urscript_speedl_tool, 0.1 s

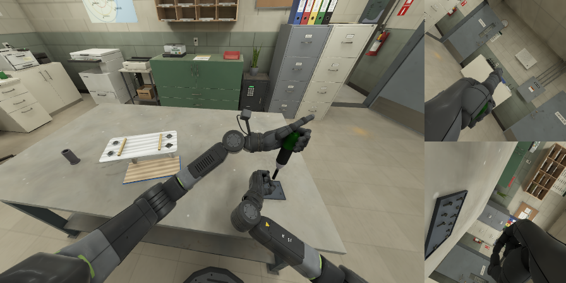R 240 496 329, 93 21 29, -30 0 95, 0, tips 18 41 106, 19 53 108, 7 44 69, -10 42 61, -22 40 55. L 277 261 283, 73 -7 -68, -67 8 -73, 0, tips 66 -95 79, 21 -45 81, 5 -42 79, -11 -39 78, -29 -47 78. Base. Head 7 38. Camera 1378, -1 65 76, 100 1 0

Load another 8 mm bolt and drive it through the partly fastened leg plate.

speedl(in_tool([0.000, 0.000, 0.000, 0.00, 0.00, 0.00]), a=5) # right
rq_move(254) # right
set_thumb([0.000, 0.000, 0.000]) # right
set_index([0.000, 0.000, 0.000]) # right
set_middle([0.000, 0.000, 0.000]) # right
set_ring([0.000, 0.000, 0.000]) # right
set_little([0.000, 0.000, 0.000]) # right
speedl(in_tool([0.000, 0.000, 0.000, 0.00, 0.00, 0.00]), a=5) # left
rq_move(254) # left
set_thumb([0.000, 0.000, 0.000]) # left
set_index([0.000, 0.000, 0.000]) # left
set_middle([0.000, 0.000, 0.000]) # left
set_ring([0.000, 0.000, 0.000]) # left
set_little([0.000, 0.000, 0.000]) # left
set_base([0.000, 0.000, 0.00])
set_head([0.00, 0.00])
